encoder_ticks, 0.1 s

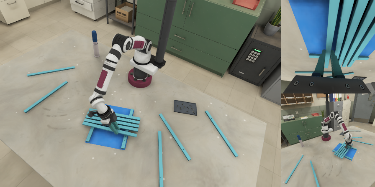R joints -6 53 84 11 60 -140, 437 131 35, -13 36 -93, -94 -34 0, 17. Camera 809 435 902, -59 -30 -75, -54 84 9
1985,2653,3007,2177,2736,460,17

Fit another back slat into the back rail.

1985,2658,3006,2179,2732,459,0
